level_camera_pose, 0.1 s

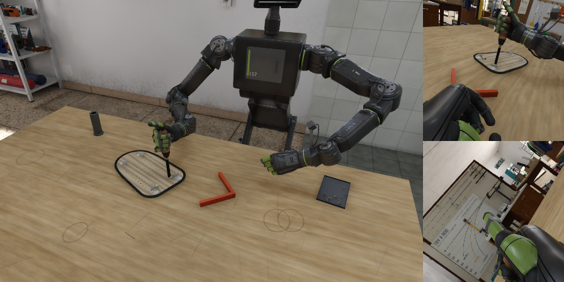R -152 526 817, 23 -12 -97, -97 -9 -22, 0, tips 66 95 80, 21 34 69, 5 30 61, -11 28 62, -29 44 74. L 211 645 878, -34 64 69, 92 7 39, 3, tips 18 -34 106, 18 -60 108, 6 -43 74, -10 -40 66, -21 -39 60. Base. Camera 728, 0 54 84, 100 0 0
R462631454523488403403491478000t500500500i500500500m500500500r500500500l500500500 L553661469466564569592507539003t500500500i500500500m500500500r500500500l500500500 B500500500

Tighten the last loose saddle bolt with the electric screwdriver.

R462631454522488403403491479000t498501501i500501496m500503498r500502495l500500498 Lt500499500l500500499
